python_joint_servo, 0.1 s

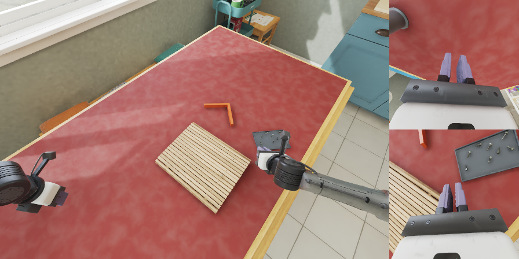R joints 55 60 -86 119 14 -56 -95, 510 -270 66, 73 7 -68, 0 -100 -10, 10. L joints 64 89 -83 129 77 -76 33, 330 420 129, 0 0 -100, -15 -99 0, 16. Torso joints 384. Base. Head 0 58. Camera 229 0 679, 54 0 -84, 0 -100 0
right.servo_j([0.959, 1.052, -1.509, 2.082, 0.240, -0.981, -1.650])
right.gripper.move(0.010)
left.servo_j([1.118, 1.550, -1.446, 2.258, 1.348, -1.327, 0.580])
left.gripper.move(0.016)
torso.move(0.384)
base.move(0.000, 0.000, 0.000)
head.move(-0.004, 1.006)

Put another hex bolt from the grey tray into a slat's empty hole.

right.servo_j([0.852, 1.076, -1.493, 2.014, -0.102, -0.878, -1.556])
left.servo_j([1.118, 1.549, -1.446, 2.257, 1.348, -1.328, 0.580])
head.move(-0.007, 1.006)
